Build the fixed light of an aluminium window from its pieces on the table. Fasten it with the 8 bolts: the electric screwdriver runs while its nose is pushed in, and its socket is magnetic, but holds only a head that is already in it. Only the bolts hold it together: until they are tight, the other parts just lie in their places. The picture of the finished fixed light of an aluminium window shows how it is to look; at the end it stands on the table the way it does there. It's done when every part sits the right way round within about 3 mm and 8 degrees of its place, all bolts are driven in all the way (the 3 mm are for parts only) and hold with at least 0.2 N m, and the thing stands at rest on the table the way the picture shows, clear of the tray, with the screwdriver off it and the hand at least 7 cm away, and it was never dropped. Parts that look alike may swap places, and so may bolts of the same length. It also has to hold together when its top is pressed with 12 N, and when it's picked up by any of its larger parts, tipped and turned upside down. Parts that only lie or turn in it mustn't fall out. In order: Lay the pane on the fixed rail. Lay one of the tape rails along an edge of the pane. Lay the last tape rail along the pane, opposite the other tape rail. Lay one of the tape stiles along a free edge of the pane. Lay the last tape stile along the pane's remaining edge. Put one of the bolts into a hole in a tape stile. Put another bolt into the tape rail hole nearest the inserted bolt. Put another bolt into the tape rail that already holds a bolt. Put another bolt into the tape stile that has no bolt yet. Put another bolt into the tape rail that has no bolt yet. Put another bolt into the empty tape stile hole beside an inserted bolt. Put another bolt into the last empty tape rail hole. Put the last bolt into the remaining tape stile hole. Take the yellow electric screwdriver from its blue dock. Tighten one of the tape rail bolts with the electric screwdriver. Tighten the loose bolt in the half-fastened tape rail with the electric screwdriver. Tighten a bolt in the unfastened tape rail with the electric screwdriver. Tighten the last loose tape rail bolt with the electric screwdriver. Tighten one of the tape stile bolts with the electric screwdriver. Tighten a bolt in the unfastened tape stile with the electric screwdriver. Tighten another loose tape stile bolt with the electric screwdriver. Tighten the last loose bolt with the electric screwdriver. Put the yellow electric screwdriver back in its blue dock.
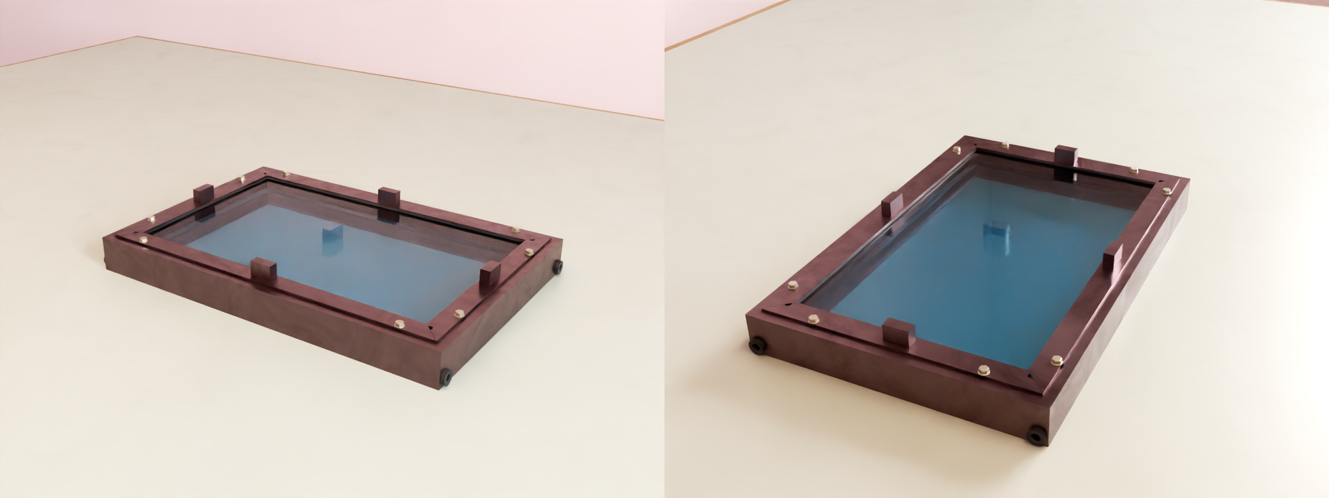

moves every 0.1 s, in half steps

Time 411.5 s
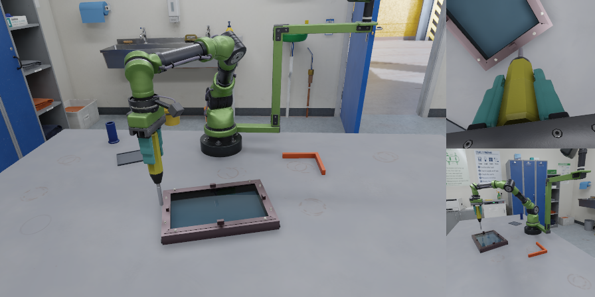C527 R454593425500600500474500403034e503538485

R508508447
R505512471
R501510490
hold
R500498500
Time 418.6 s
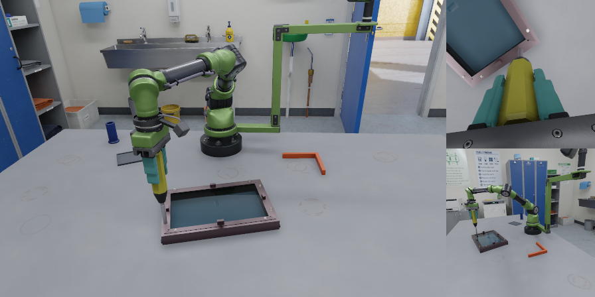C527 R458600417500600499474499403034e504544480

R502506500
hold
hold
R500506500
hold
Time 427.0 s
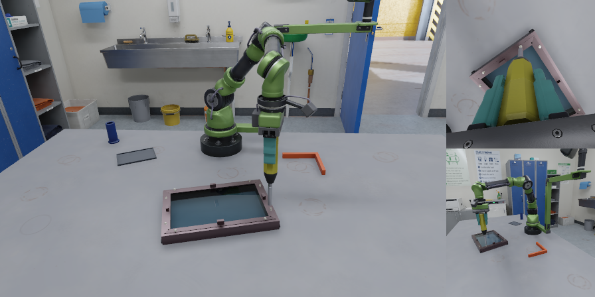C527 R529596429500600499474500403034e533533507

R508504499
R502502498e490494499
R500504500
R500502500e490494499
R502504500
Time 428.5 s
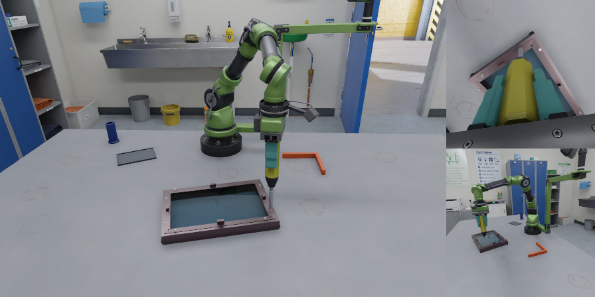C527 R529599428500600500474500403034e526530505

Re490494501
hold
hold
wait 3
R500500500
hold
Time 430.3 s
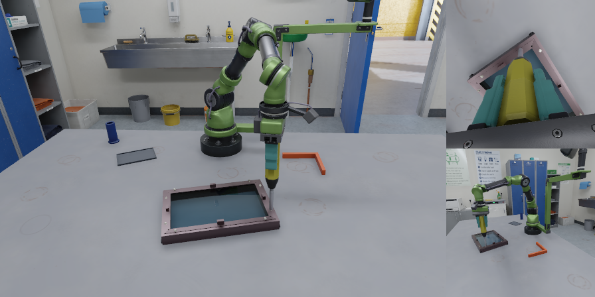C527 R529600428500600499474499403034e525529505

hold
hold
R500506500
hold
R500506500
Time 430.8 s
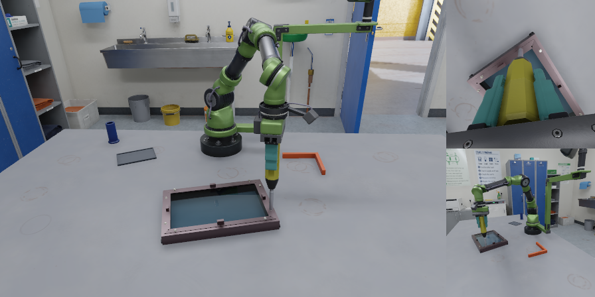C527 R529600428500600500474500403034e525529505

R500506500
hold
R500506500
hold
R500506500
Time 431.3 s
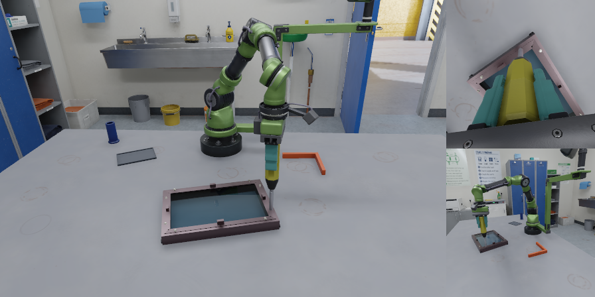C527 R529600428500600500474500403034e525529505

hold
hold
R500506500
hold
hold
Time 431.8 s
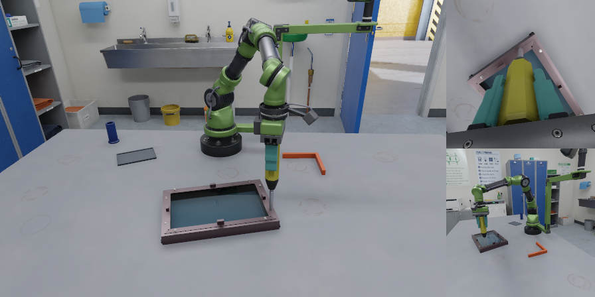C527 R529601428500600500474500403034e525529505

hold
hold
R500506500
hold
hold
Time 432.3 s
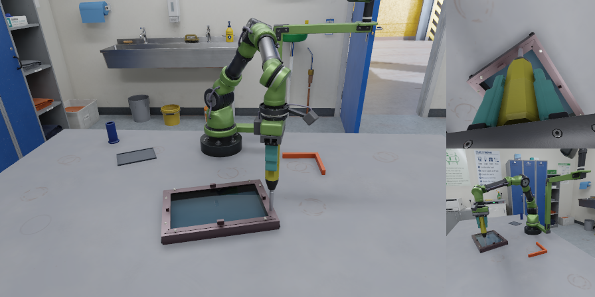C527 R529601428500600500474500403034e525529505

hold
hold
hold
hold
hold
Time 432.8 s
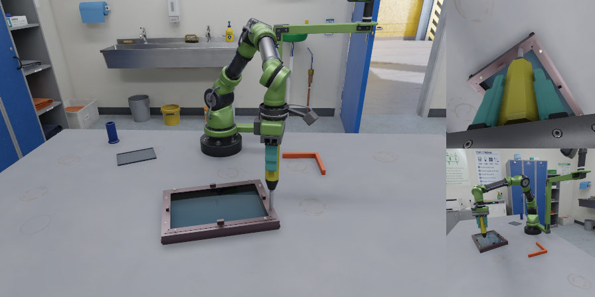C527 R529601428500600500474500403034e525529505

hold
hold
hold
hold
hold
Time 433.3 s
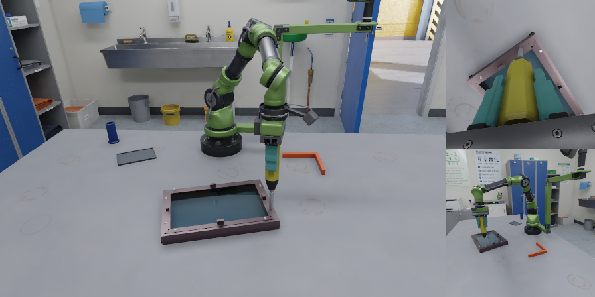C527 R529601428500600500474500403034e525529505

hold
R500500500
R500492500
R500480504
R497464510
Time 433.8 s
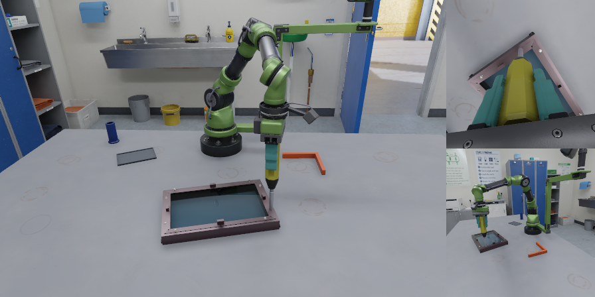C527 R529600428500600499474499403034e525529506

R491456527e473472527
R482470556e451454550
R479484581e435446566
R478490591e424450571
R478494589
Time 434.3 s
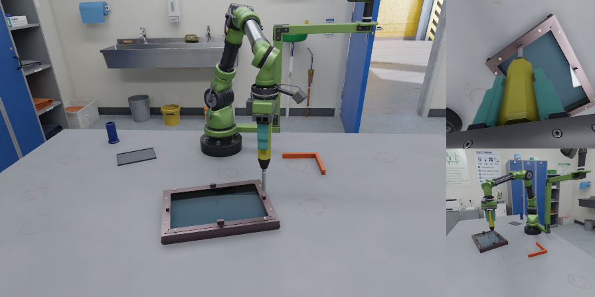C527 R525593445500600499474499403034e511517520

R483500576e436474556
R488506556
R491510529
R497512512
R498506504
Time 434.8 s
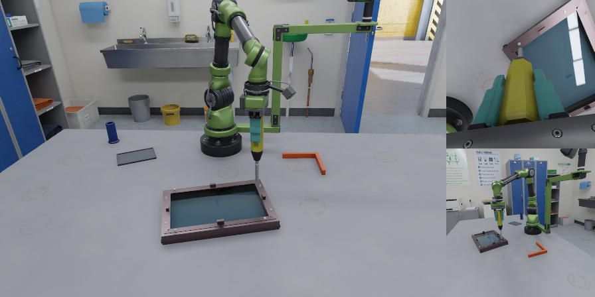C527 R522595458500600500474500403034e501513529

hold
hold
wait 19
R502500500
R504500500
R508502499
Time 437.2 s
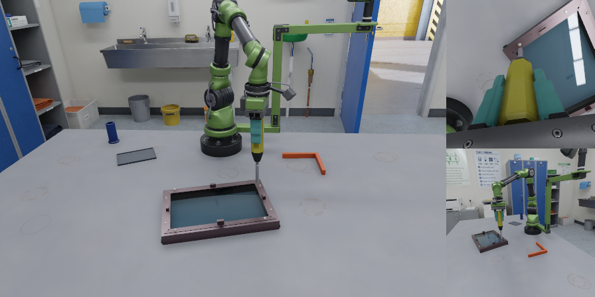C527 R522596458500600500474500403034e501513529

R514504496
R514504496
R506502499
R502502500
R500502502
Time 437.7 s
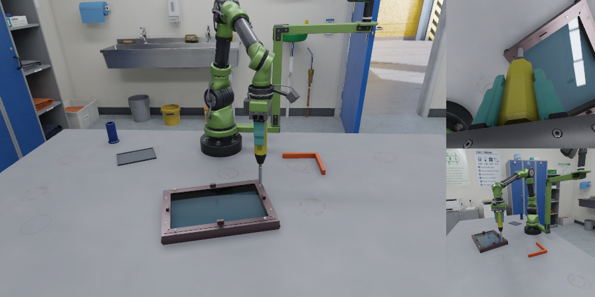C527 R525597458500600500474500403034e503514528

R500504502
R500504500
R500504500
hold
hold
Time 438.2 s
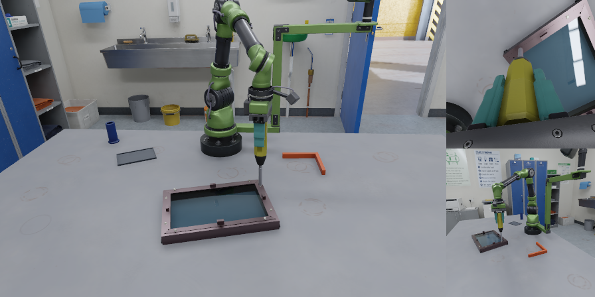C527 R525599458500600499474499403034e503514528

hold
R502500500
hold
hold
R500500500
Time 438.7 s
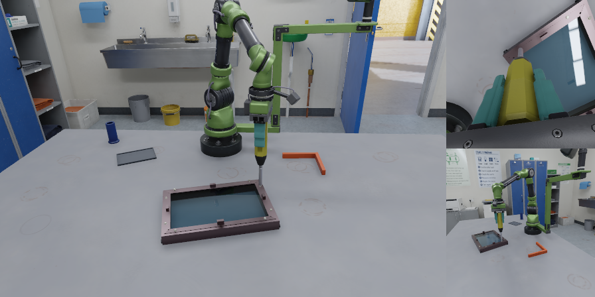C527 R525599458500600499474499403034e503514528

hold
hold
hold
hold
hold
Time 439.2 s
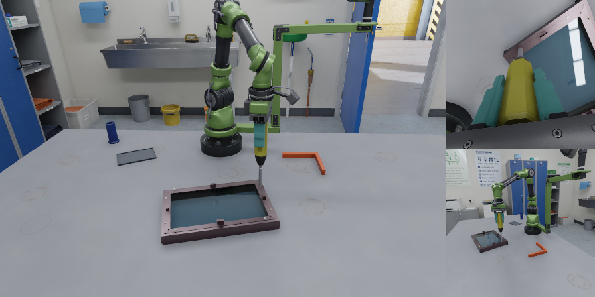C527 R525599458500600499474499403034e503514528

hold
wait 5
R500502500
R498506500
R500506500
R500506500
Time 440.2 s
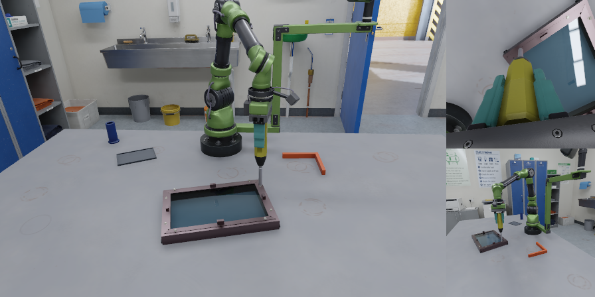C527 R525599458500600499474499403034e503514527

R500508502
R500508500
hold
R500506500
hold
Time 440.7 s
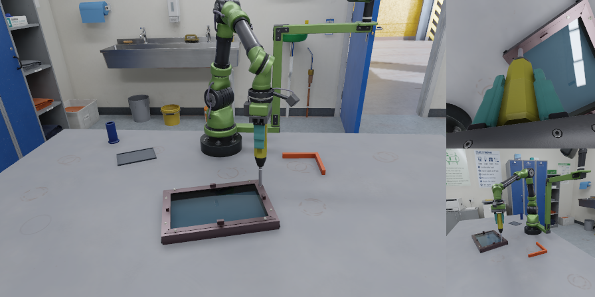C527 R525600458500600499474499403034e503514527

hold
R500506500
hold
hold
hold
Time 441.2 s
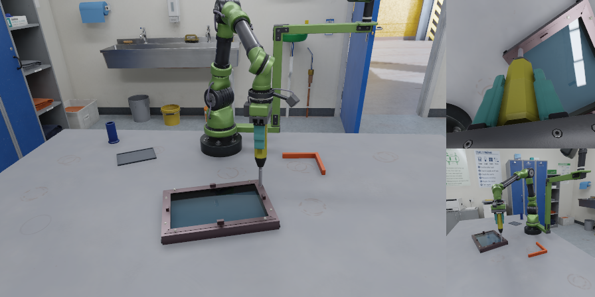C527 R525600457500600500474500403034e503514527

R500506500
hold
hold
hold
R500506500
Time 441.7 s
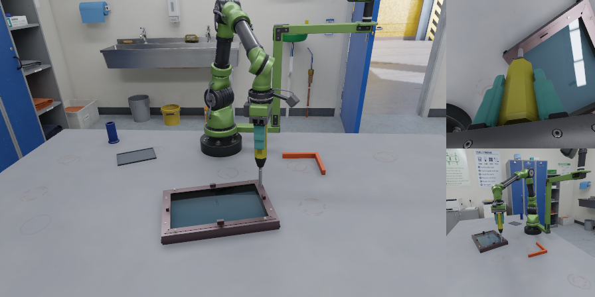C527 R525600457500600500474500403034e503514527

hold
hold
R500506500
hold
hold
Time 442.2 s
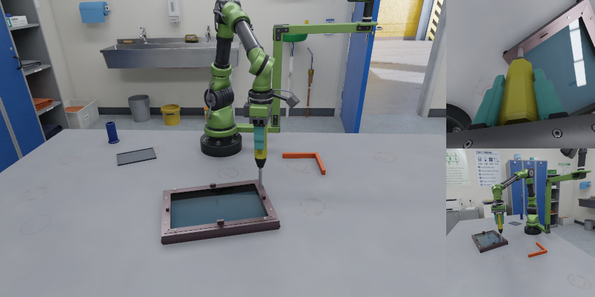C527 R525601457500600500474500403034e504514527

hold
R500506500
hold
hold
hold
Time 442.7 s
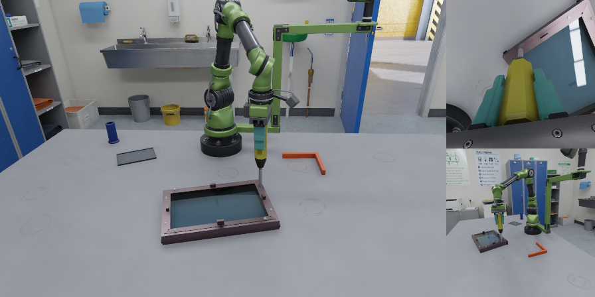C527 R525601457500600500474500403034e504514527

hold
hold
hold
hold
hold
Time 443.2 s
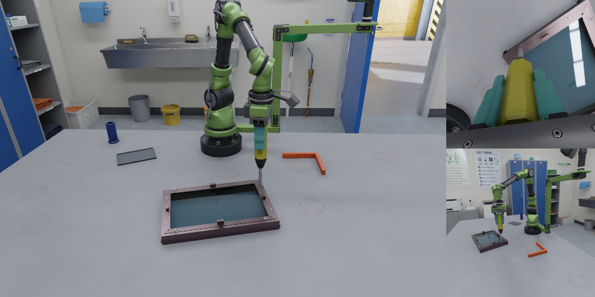C527 R525601457500600500475500403034e504514527

hold
hold
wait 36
R500502500
R500496502
R498486502
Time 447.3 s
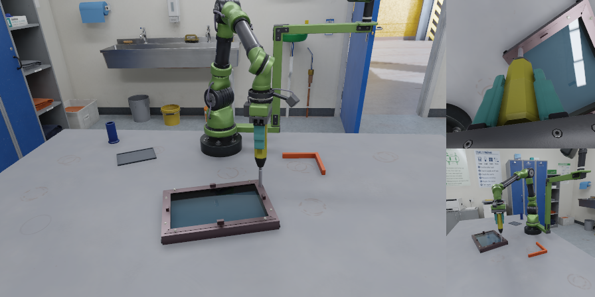C527 R525600458500600499474499403034e503514527

R493470505
R485454512
R472464521
R463482526
R463498524
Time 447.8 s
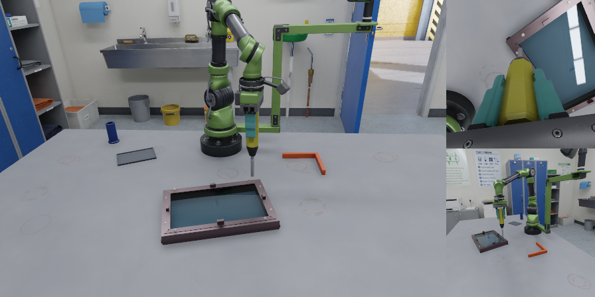C527 R518593463500600499474499403034e497512533

R468508520
R480512514
R493508507
R498502502
hold
R500498500
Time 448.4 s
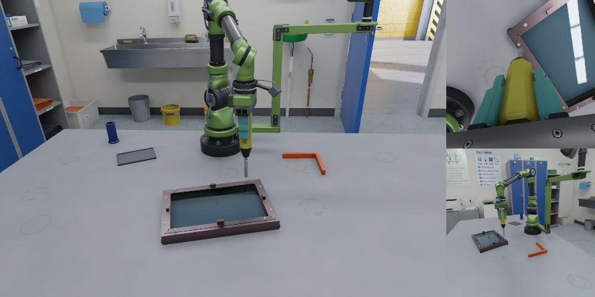C527 R514596465500600500474500403034e494512536

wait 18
R502498500
R506500499
R510502501
R512504501
R508504499
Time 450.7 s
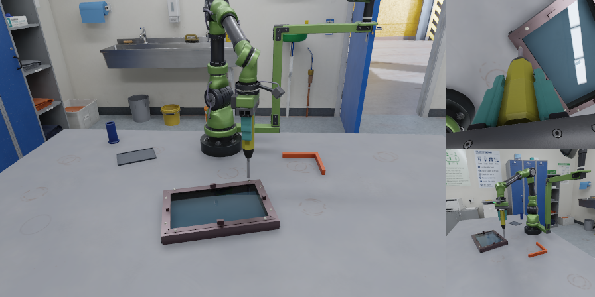C527 R516597465500600500474500403034e495512535

hold
R500502500
R500502500
R500502500
R502502500
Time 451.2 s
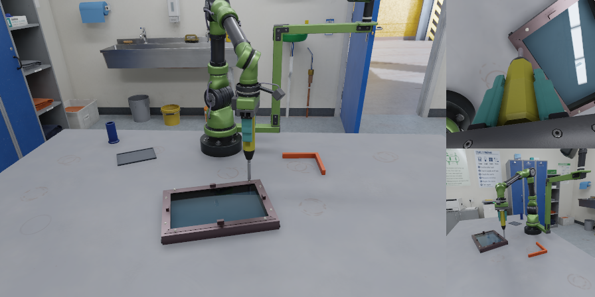C527 R517598465500600500474500403034e495512535

R502502500
hold
R500500500
R502500500
R502498498
